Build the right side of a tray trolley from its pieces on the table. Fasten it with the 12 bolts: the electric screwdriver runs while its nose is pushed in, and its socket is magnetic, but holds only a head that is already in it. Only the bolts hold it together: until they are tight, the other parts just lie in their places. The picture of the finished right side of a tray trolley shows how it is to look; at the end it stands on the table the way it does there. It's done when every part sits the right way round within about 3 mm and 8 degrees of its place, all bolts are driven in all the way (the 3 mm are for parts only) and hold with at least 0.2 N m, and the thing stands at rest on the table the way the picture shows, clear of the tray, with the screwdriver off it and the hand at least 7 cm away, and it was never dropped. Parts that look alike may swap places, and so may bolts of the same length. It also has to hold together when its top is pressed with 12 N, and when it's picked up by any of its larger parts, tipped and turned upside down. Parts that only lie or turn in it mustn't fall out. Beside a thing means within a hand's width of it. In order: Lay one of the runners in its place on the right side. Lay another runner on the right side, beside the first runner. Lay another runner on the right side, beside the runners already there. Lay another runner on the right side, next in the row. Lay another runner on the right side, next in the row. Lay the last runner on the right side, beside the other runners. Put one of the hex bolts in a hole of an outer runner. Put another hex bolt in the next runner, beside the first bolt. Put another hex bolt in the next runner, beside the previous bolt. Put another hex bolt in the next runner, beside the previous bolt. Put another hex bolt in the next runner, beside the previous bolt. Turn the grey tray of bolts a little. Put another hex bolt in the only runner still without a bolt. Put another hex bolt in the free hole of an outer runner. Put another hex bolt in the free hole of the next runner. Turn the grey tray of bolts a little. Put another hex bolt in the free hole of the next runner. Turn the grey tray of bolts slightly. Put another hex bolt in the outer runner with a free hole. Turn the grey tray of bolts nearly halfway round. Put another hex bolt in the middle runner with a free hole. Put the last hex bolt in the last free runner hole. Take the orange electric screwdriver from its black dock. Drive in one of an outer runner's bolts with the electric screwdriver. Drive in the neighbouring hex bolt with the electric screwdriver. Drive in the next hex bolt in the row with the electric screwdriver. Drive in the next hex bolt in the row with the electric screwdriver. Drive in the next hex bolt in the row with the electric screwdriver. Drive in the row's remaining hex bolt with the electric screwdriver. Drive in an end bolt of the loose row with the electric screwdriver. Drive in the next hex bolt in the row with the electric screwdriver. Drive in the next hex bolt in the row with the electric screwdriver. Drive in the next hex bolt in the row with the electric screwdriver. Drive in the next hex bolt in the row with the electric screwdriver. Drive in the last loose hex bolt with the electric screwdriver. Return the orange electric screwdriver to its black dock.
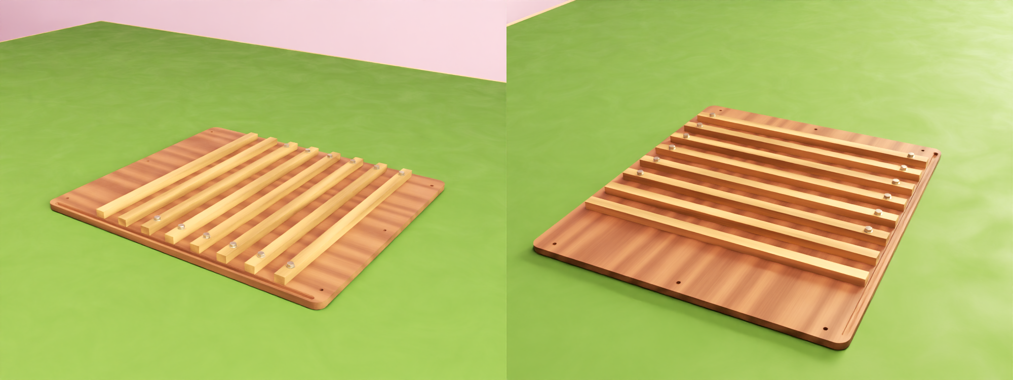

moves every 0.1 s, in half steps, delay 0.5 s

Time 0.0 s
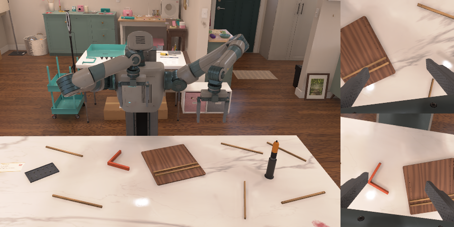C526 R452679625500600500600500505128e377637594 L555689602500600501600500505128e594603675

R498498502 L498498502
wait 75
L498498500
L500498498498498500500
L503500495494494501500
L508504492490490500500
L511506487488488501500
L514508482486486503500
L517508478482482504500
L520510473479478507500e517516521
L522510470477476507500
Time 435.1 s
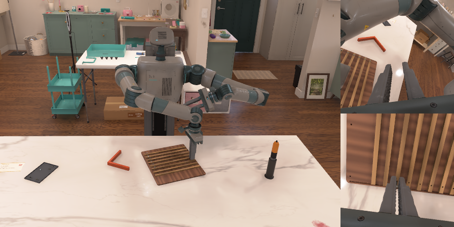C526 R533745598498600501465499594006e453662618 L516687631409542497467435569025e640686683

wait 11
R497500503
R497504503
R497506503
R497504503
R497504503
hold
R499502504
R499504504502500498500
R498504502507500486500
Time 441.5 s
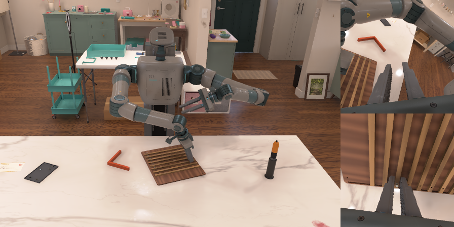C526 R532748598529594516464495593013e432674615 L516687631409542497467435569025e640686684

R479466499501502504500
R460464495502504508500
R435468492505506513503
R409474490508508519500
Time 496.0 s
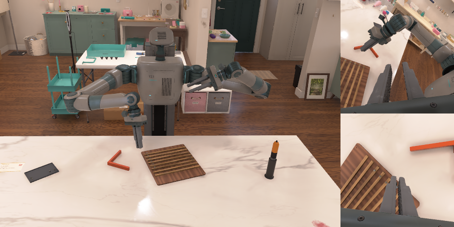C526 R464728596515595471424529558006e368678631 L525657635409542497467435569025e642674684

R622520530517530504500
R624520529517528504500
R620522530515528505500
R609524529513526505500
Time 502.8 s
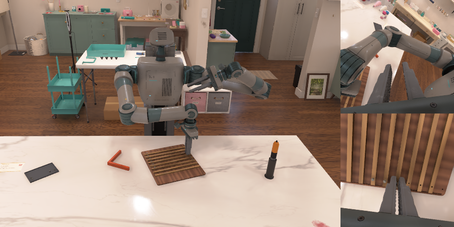C526 R528746611499600501464499593006e444687618 L526657635409542497467435569025e642674683

R496504499518500469500
R496504499519500467500
R498502500515500474500
R498500500510500481500
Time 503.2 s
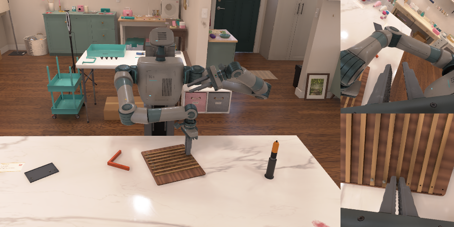C526 R528747612499600500464499593006e444688618 L526657635409542497467435569025e642674683

L498498502
hold
hold
hold
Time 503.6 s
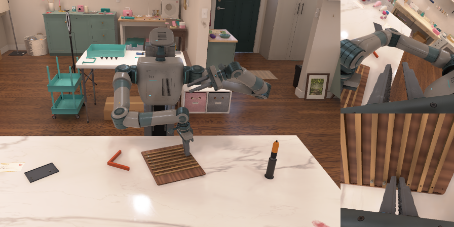C526 R527748611517598511464496593006e434694618 L526657635409542497467435569025e642674683

hold
hold
hold
hold
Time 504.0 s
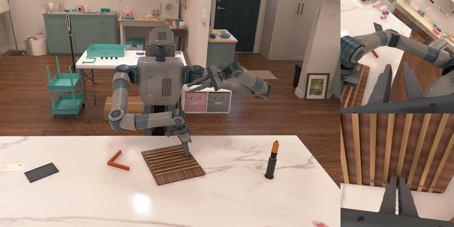C526 R527748611523596514464495593006e430697619 L526657635409542497467435569025e642674683

hold
hold
hold
hold
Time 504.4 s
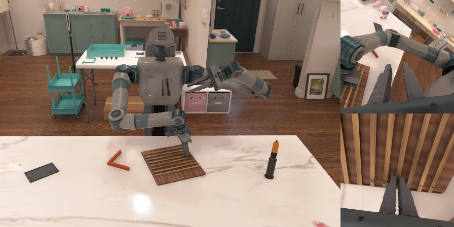C526 R527748611523596514464495593006e430697619 L526657635409542497467435569025e642674683

hold
hold
hold
hold
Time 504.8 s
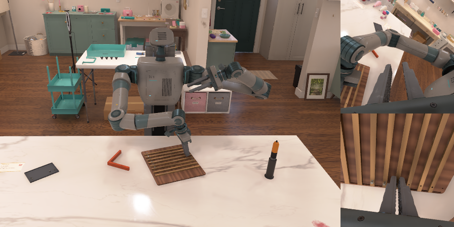C526 R527748611523596514464495593006e430697619 L526657635409542497467435569025e642674683

hold
hold
hold
hold
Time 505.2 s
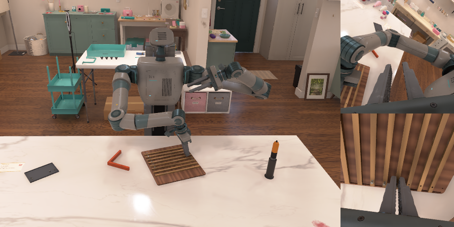C526 R527748611522596514464495593006e430697619 L526657635409542497467435569025e642674683

hold
hold
hold
hold
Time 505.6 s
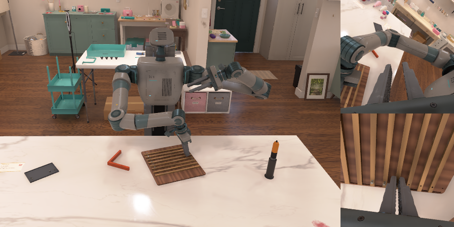C526 R527748611523596514464495593006e430697619 L526657635409542497467435569025e642674683

hold
hold
hold
hold
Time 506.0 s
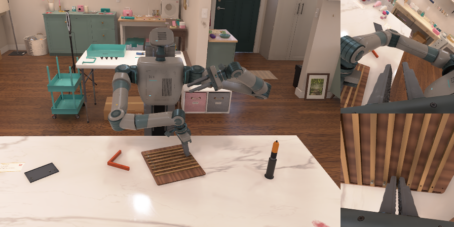C526 R527748611523596514464495593006e430697619 L526657635409542497467435569025e642674683

hold
hold
hold
R498498502500500498514
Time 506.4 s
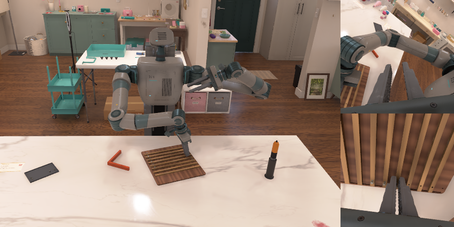C526 R527748611523596514464495593006e430697619 L526657635409542497467435569025e642674683

R498498502500500498507
hold
hold
hold
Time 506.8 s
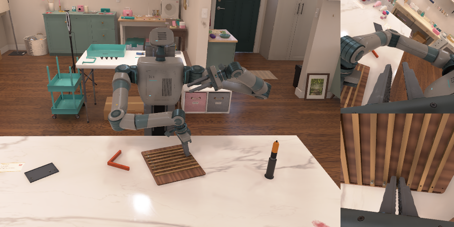C526 R527748611523596514464495593006e430697619 L526657635409542497467435569025e642674683

R498494502
R496484501500498500500
R492472500498496500500
R481464498498490500500
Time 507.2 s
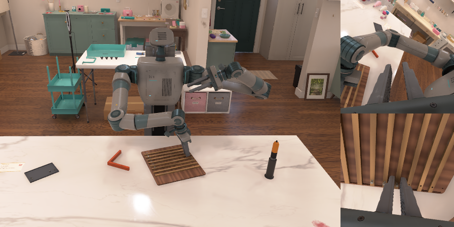C526 R527748611523596514464495593013e430698619 L526657635409542497467435569025e642674683

R462460496496482499500
R437460492493470497540
R411462485489458496540
R391470482487448497540
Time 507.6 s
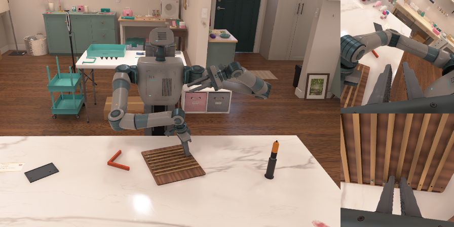C526 R527747611523596514463495593013e430697619 L526657635409542497467435569025e642674683

R380478478485440497540
R376482477485438497540
R378482477485436497525
R376482477485436497500
